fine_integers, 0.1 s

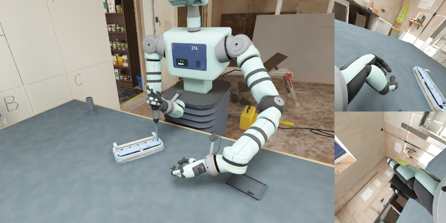R 456 28 244, 76 50 42, 45 -87 23, 0, tips 61 78 65, 18 31 72, 4 22 61. L 557 174 68, -28 -89 -36, -96 25 13, 6, tips 15 -26 90, 15 -53 91, 5 -37 63. Base. Camera 1032 457 549, -75 -49 -44, -52 85 -4
45578,2761,24406,-14262,-6321,-24005,0,6050,7750,6543,1777,3115,7248,378,2235,6136,55659,17353,6846,13019,-15322,7364,600,1451,-2614,9027,1477,-5270,9147,540,-3678,6255,0,0,0

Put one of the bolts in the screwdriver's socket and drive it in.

45632,2695,24038,-14304,-6338,-23976,0,5402,8055,6684,1752,3026,6204,410,2509,5228,55647,17346,6860,13022,-15328,7368,587,1453,-2592,9031,1458,-5278,9140,536,-3674,6205,-9,-20,-4
